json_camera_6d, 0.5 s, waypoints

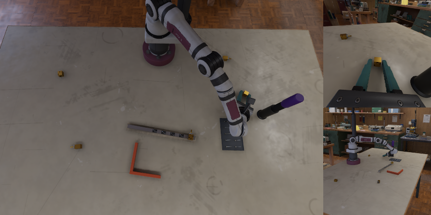R 407 -62 826, 44 -60 67, 87 48 -14, 30. Camera 781, 1 -30 -95
{"arm": {"position": [0.407, -0.062, 0.826], "rotation": [0.239, -0.645, -0.726, 0.867, 0.478, -0.139], "gripper": 0.030}}

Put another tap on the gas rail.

{"arm": {"position": [0.405, -0.064, 0.819], "rotation": [0.239, -0.645, -0.726, 0.868, 0.477, -0.139], "gripper": 0.000}}
